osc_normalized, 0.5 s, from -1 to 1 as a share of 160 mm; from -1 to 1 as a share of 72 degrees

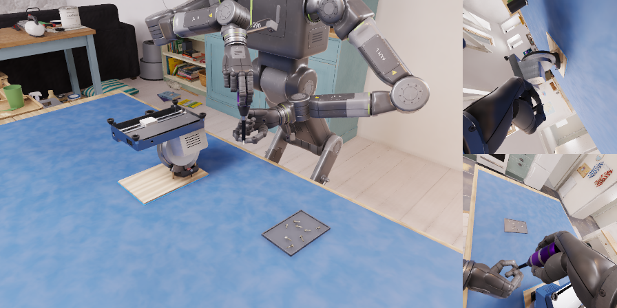R 364 182 261, -1 2 -100, 63 77 0, 28, tips 15 27 124, 23 71 124, 5 70 125, -10 43 56, -22 42 51. L 368 185 133, 92 33 -21, -34 94 0, 0, tips 18 -41 106, 19 -53 106, 7 -44 67, -10 -42 59, -21 -40 53. Base. Camera 1058 834 621, -62 -62 -49, -71 70 0

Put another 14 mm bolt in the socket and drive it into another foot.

[0.000, 0.000, -0.001, -0.001, 0.001, -0.016, 0.72, 0.000, 0.000, 0.000, 0.000, 0.000, 0.000, 0.000, 0.000, 0.000, 0.000, 0.000, 0.000, 0.000, 0.000, 0.000, 0.000, 0.000, 0.000, 0.000, 0.000, 0.000, 1.00, 0.000, 0.000, 0.000, 0.000, -0.004, 0.006, 0.000, 0.000, 0.000, 0.000, 0.000, 0.000, 0.000, 0.000, 0.000, 0.000, 0.000, 0.000]
